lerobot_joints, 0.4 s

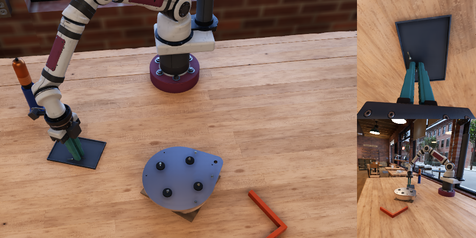R joints 50 50 91 -1 49 -131, 308 -315 21, 8 13 -99, -85 53 0, 6. Camera 985 -111 954, -64 8 -77, 12 99 0
{"j1.pos": 50.1, "j2.pos": 50.2, "j3.pos": 90.5, "j4.pos": -1.1, "j5.pos": 49.5, "j6.pos": -130.5, "grip.pos": 8}

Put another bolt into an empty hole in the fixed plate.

{"j1.pos": 50.3, "j2.pos": 45.0, "j3.pos": 85.6, "j4.pos": -4.3, "j5.pos": 67.8, "j6.pos": -118.5, "grip.pos": 8}
